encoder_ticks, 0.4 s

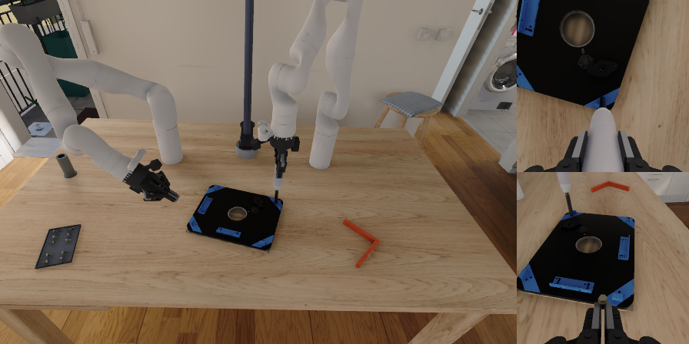R joints -62 59 -59 122 -7 31 108, 410 -235 117, 7 78 -62, 100 -8 0, 3. L joints 39 15 1 114 0 51 51, 338 118 185, 0 1 -100, -100 -4 0, 30. Camera 1072 28 783, -77 2 -64, 0 100 4
1344,2716,1382,3437,1969,2397,3273,3,2486,2219,2064,3349,2045,2631,2626,30

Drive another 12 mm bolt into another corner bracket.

1344,2716,1382,3437,1969,2397,3273,0,2484,2224,2063,3356,2042,2619,2631,0
